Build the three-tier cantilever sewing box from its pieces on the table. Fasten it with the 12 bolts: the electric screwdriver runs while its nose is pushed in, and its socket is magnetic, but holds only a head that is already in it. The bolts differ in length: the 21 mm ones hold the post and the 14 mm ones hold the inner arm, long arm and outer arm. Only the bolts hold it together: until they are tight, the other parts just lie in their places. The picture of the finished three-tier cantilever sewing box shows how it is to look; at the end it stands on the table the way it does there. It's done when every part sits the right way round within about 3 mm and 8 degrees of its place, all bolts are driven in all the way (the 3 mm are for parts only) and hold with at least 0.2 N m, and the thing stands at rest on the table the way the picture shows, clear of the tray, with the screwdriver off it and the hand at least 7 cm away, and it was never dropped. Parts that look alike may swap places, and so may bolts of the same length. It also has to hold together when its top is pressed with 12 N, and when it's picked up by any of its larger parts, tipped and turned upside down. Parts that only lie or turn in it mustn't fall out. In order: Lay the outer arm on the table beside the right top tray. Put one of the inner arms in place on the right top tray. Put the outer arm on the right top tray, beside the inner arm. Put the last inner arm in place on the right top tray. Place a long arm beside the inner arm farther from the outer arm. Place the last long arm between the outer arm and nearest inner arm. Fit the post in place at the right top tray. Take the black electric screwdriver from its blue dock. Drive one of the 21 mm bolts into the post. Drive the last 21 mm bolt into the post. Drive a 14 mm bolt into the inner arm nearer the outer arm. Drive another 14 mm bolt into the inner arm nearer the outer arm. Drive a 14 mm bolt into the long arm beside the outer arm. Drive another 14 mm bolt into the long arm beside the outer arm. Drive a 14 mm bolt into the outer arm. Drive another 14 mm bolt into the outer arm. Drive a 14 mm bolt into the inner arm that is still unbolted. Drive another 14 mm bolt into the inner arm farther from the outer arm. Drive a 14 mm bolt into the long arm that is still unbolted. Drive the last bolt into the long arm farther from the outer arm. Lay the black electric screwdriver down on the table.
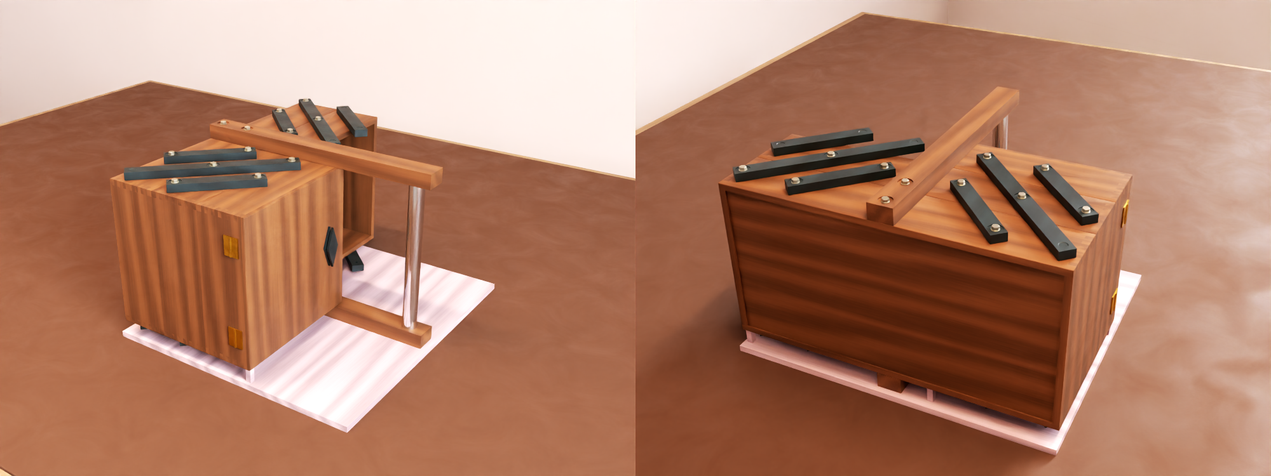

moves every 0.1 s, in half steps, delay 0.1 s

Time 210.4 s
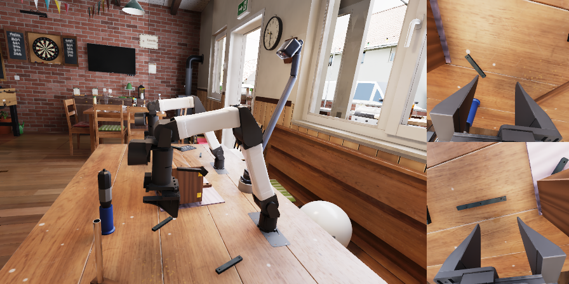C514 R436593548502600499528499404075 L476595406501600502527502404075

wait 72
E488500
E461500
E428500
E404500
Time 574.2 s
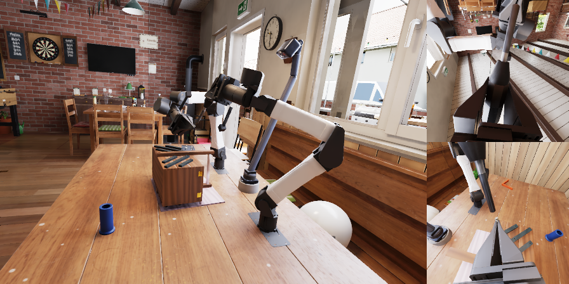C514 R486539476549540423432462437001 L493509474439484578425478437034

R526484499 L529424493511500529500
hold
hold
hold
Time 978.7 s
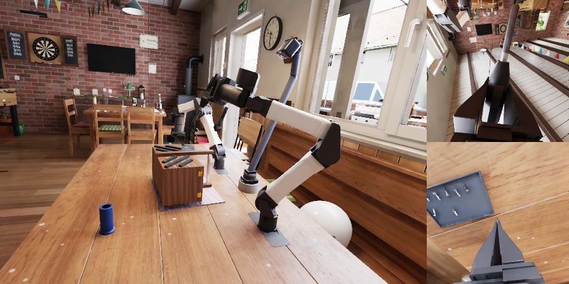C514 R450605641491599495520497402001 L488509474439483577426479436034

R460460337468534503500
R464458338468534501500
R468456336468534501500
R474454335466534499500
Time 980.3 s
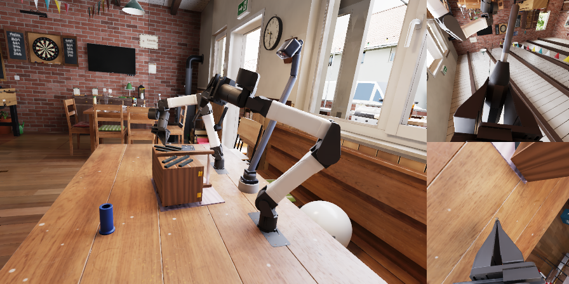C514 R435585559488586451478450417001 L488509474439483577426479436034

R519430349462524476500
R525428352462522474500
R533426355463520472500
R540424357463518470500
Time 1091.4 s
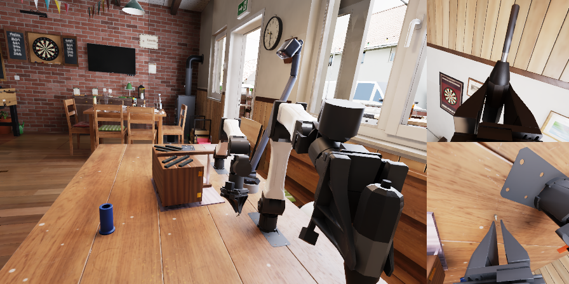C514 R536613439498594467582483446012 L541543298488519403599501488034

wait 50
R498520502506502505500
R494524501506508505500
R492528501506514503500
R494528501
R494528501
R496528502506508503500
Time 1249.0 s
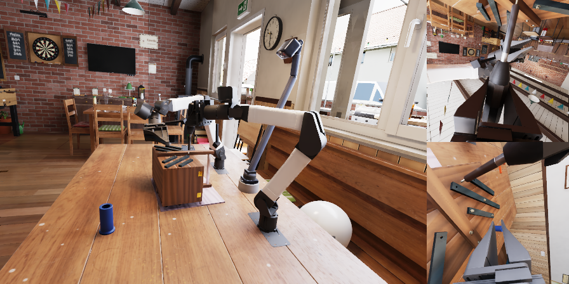C514 R458558474527540412511408462014 L474539480415516551449504414034

L479432514
L479432514
L482428514518500522500
L485424513
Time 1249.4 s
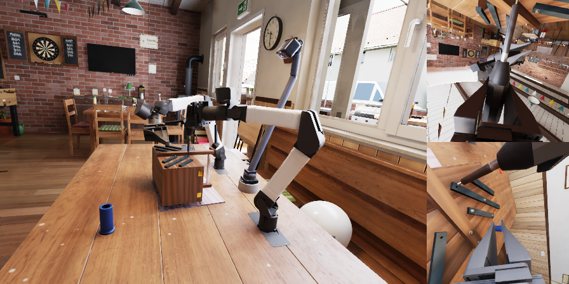C514 R458558474527540412511408462014 L472541481416518550449504414034

L485428513518500522500
L485438511514500520500
L485446511512500519500
L487448509510500519500
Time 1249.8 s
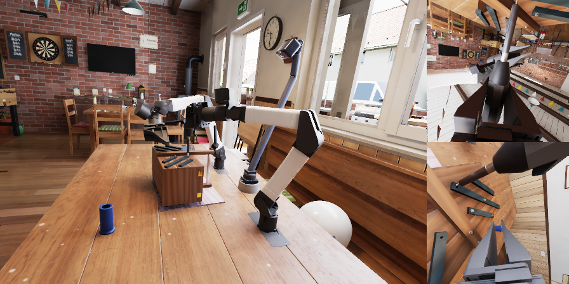C514 R458558474527540412511408462014 L472542481416519550449504414034

L487450507
L487450509512500517500
L487450509515500516500
hold
L487450509513500515500
L487450507510500517500
L485450507508500519500
hold
L485450507510500519500
L487450509512500517500
L487450509515500516500
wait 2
L487450509510500517500
L485450509508502519500
hold
L485450509510500519500
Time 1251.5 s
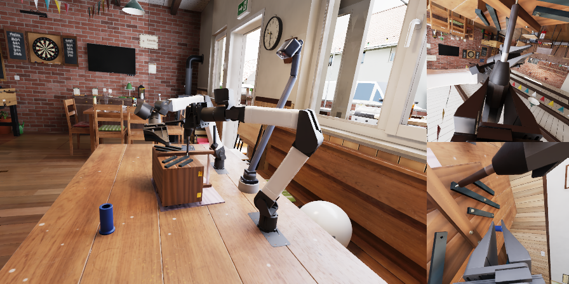C514 R458558474527540412511408462014 L471542481416519550449503414034

L487450509512500517500
L487450509515500516500
L487450509
hold
L487450509510500517500
hold
L485450509
L485452509508500517500
hold
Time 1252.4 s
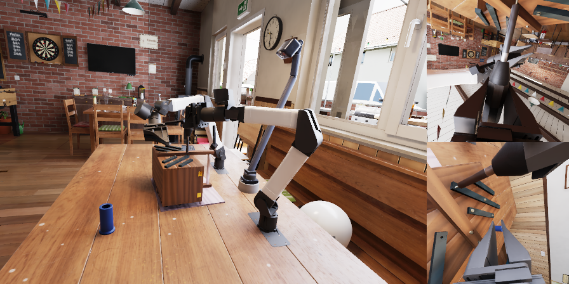C514 R458558474527540412511408462014 L471542482416519550449503414034

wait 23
L487448507510500519500
L496422502516500526500
L504392498521500534500
L506382497522500536500
L509378495
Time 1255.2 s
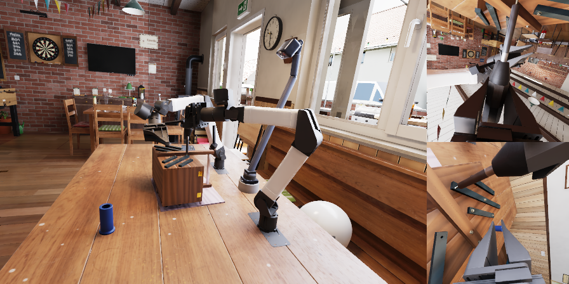C514 R458558474527540412511408462014 L471542482416518551449504414034

L513388491519500534500
L515402489515500530500
L515412489512500525500
hold
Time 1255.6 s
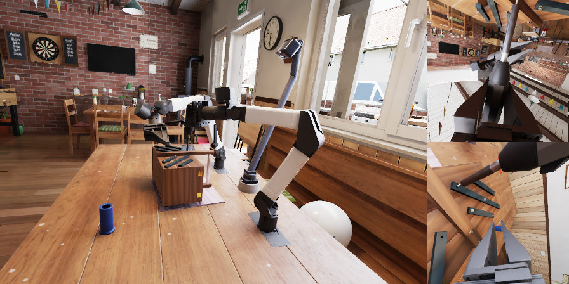C514 R458558474527540412511408462014 L472540481415515551449504414034

L511424493
hold
hold
hold
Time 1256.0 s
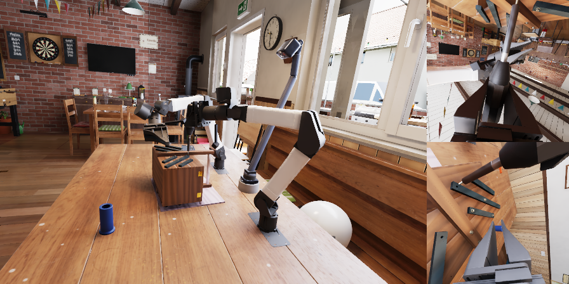C514 R458558474527540412511408462014 L473541480416517551449503414034

hold
hold
hold
hold
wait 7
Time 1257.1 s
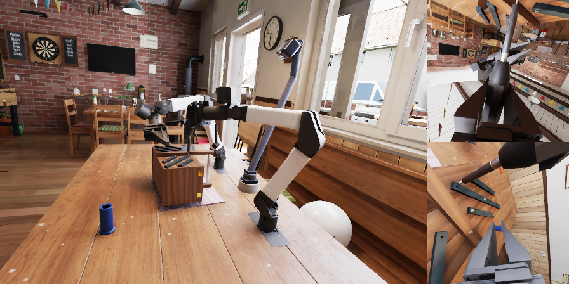C514 R458558474527540412511408462014 L473541480416518551449503414034

hold
hold
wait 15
L500422500514500523500
L494436503512500521500
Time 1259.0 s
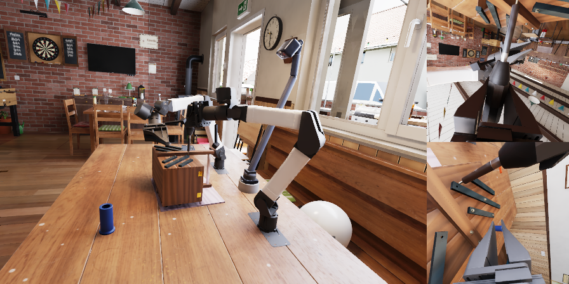C514 R458558474527540412511408462014 L473541480416518551449503414034

L487440507
L485430509514500523500
L483424510515500528500
L481422510
L481420510
L483420510
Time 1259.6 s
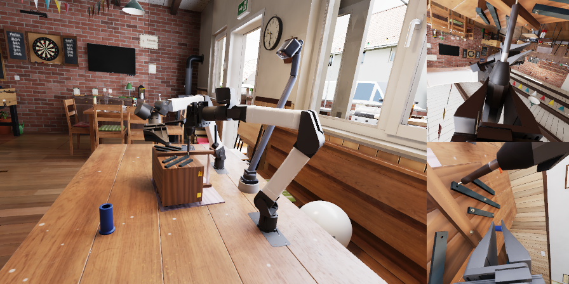C514 R458558474527540412511408462014 L472541481416518550449503414034

L483426508514500525500
L485438509512500521500
L485448507510500519500
L487452507508502519500
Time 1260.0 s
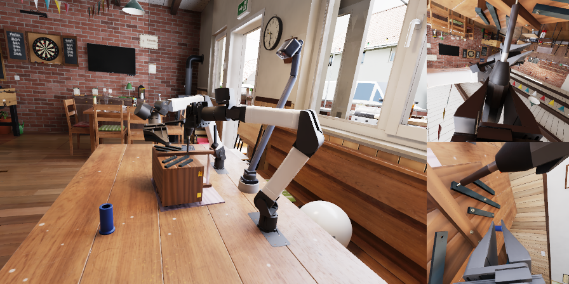C514 R458559474527540412511408462014 L472542481416518550449503414034

L489452507510500517500
L489450507512500517500
L491450509515500516500
L489450509
L489448509
L489448509510500517500
R488520499502502502500 L487448509510500519500
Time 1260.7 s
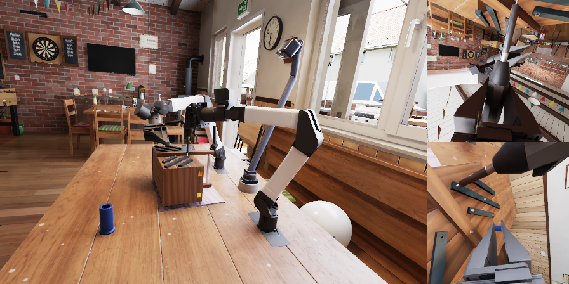C514 R458559474527540412511408461014 L471543481416519550449503414034

hold
hold
L489442509514500518500
L489442509516500518500
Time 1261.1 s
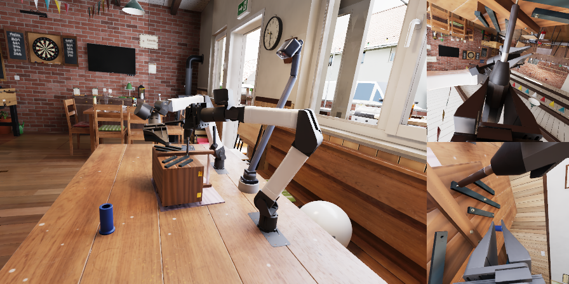C514 R458558474527540412511408462014 L471543482416520550449503414034

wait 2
L489442509512500519500
L487442507510500521500
hold
L487442507512500521500
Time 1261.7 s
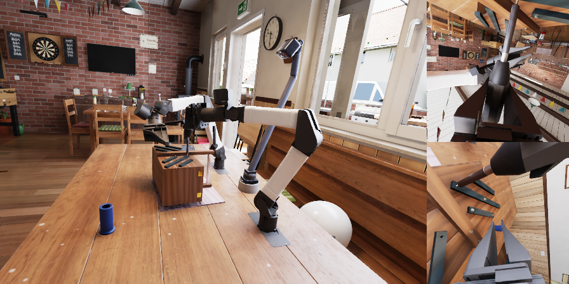C514 R458558474527540412511408462014 L471543482416520550449503414034

L487440509514500520500
L487440509516500518500
hold
hold
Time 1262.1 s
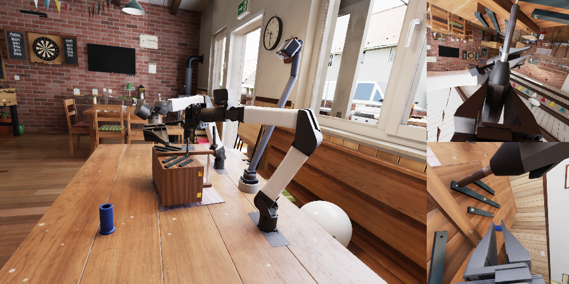C514 R458558474527540412511408462014 L471544482416520550449503414034

L487440509514500521500
L487438509512502521500
L487440509
hold
hold
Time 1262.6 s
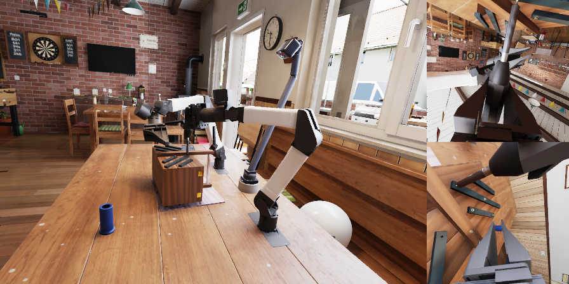C514 R458558474527540412511408462014 L471544482416520550449503414034

L487440509
hold
hold
hold
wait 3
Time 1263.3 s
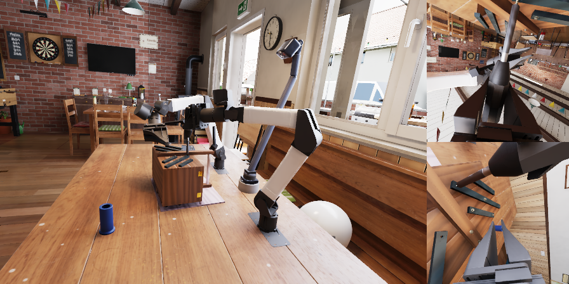C514 R458559474527540412511408462014 L471544482416520550449503414034

hold
hold
hold
hold
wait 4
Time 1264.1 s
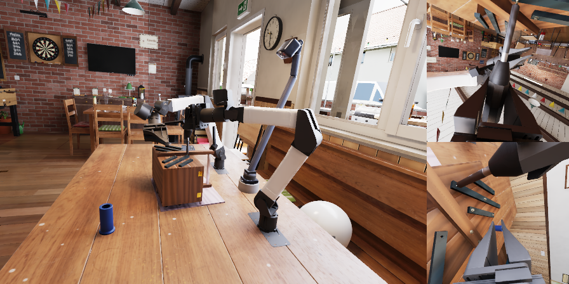C514 R458559474527540412511408462014 L471544482416521550449503414034

hold
hold
hold
hold
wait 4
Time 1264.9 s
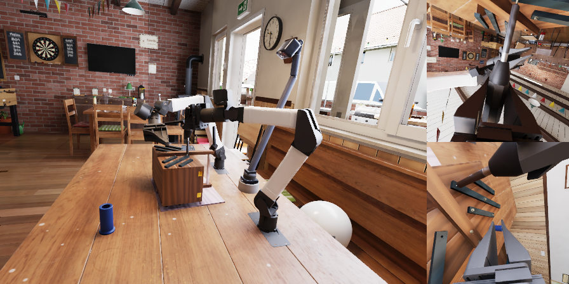C514 R458559474527540412511408462014 L471544482416521550449503414034

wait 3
L489438507514500520500
L491440507514500518500
L493446505513500513500
L493454505513500511500
L493464505509500509500
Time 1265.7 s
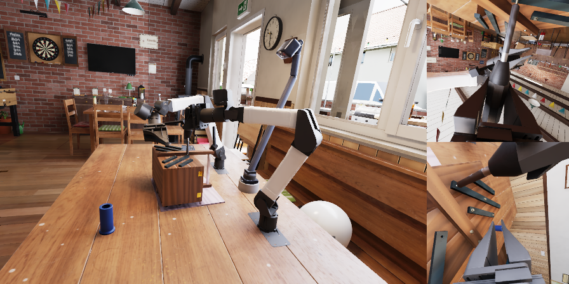C514 R458559474527540412511408462014 L471544481416521550449503414034

L493470505509500509500
L491468505507500511500
L489462507507500515500
L489460507511500515500
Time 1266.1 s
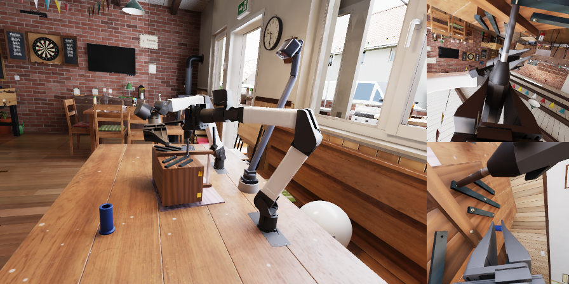C514 R458559474527540412511408462014 L471545482416522550449503414034

L489458509513500513500
hold
hold
L487458507511500513500
L487458507509500515500
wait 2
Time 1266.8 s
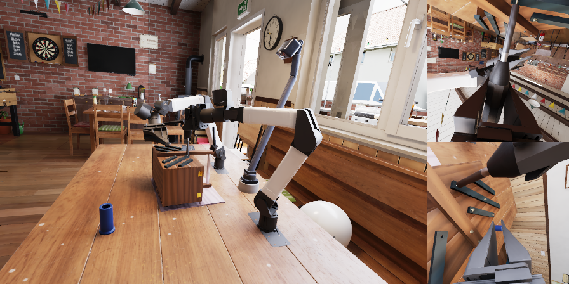C514 R458559474527540412511408462014 L471545482416522550449502414034

hold
L489462509511500511500
L491484507508500505500
L498512504501500494500
L502540502495500485500
L508570499488500477500
L515598493483500468500
L521620488478498460500
L523626486476498459500
L523626486478498458500
hold
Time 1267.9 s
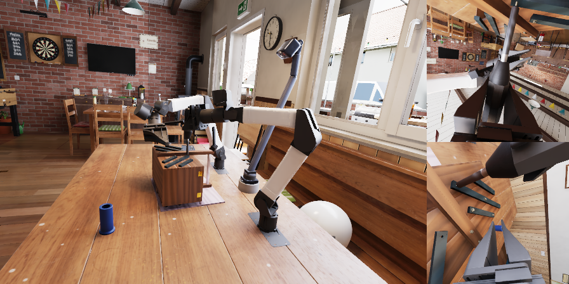C514 R458559474527540412511408462014 L471546482416523550449502414034

L522624484
hold
hold
hold
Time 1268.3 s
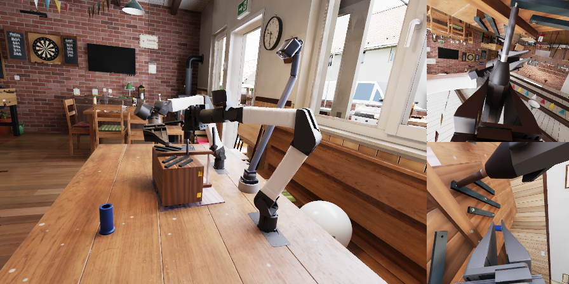C514 R458559474527540412511408462014 L471546482416523550449502414034

L523624486
hold
L523622486478500460500
hold
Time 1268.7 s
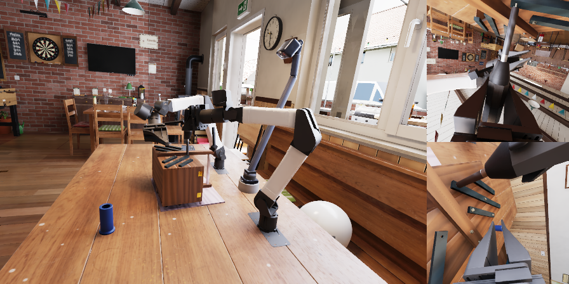C514 R458559474527540412511408462014 L471546482416524550449502414034

hold
L524622484
hold
hold
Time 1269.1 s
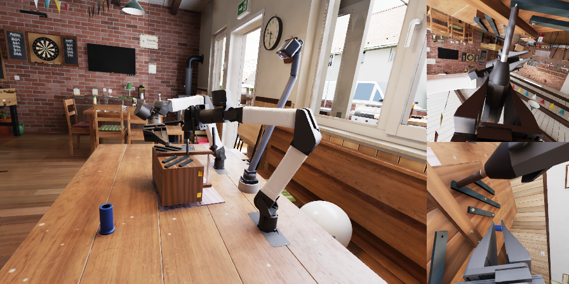C514 R457559474527540412511408462014 L471546482416524550449502414034

hold
L521614488480500462500
L519608490481500464500
L519606490
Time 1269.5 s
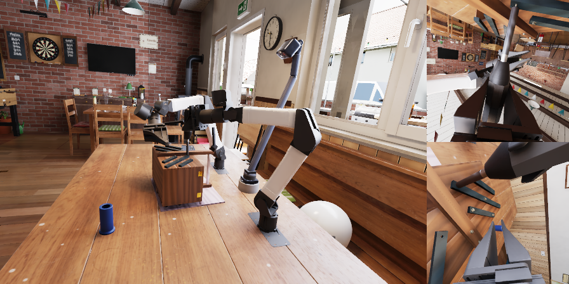C514 R457559474527540412511408462014 L470547482416524550449502414034

hold
hold
hold
hold
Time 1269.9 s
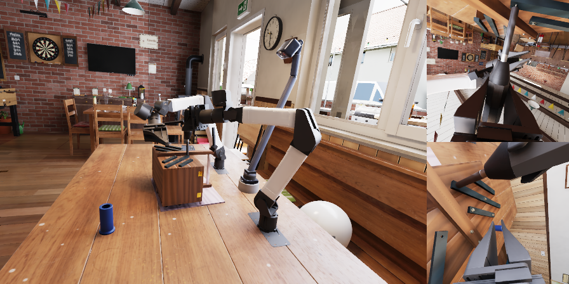C514 R457559474527540412511408462014 L470547482416524550449502414034

hold
hold
L519604490481500466500
hold
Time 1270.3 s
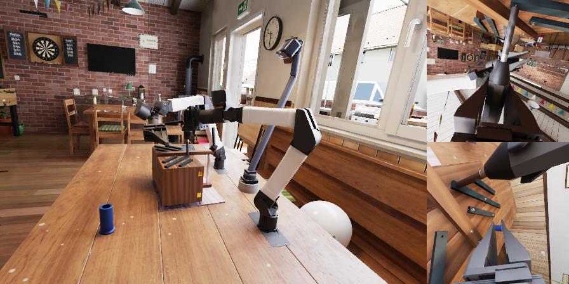C514 R457559474527540412511408462014 L470547482416524549450502414034

hold
hold
hold
hold
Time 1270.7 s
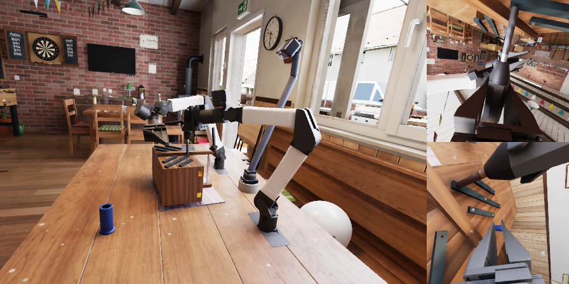C514 R457559474527540412511408462014 L470547482416524549450502414034

hold
hold
hold
R481518504504504504508 L519608490
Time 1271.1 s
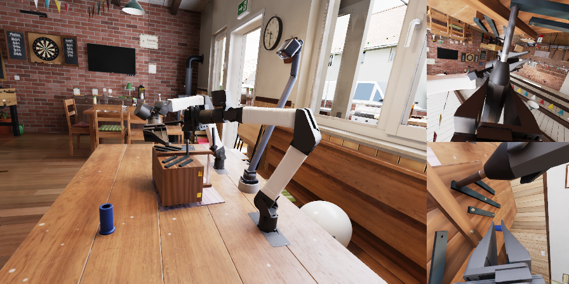C514 R457559474527540412511408462014 L470547482416524549450502414034

R464520515505506511500 L519614490481500464500
R439524530508512519500 L519620490480502462500
R407534549509518527500 L521628488478502460500
R383540569513524531500 L523630486476502457500
